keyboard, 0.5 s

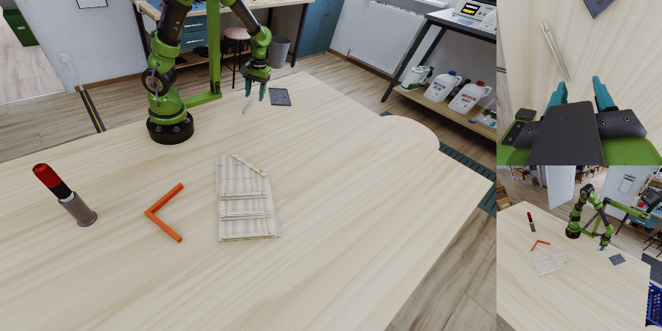R 66 497 839, 0 100 0, 90 0 -43, 50. Camera 584, 6 74 67, 100 -8 0

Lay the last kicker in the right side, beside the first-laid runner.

> a19 f24 w51 q6
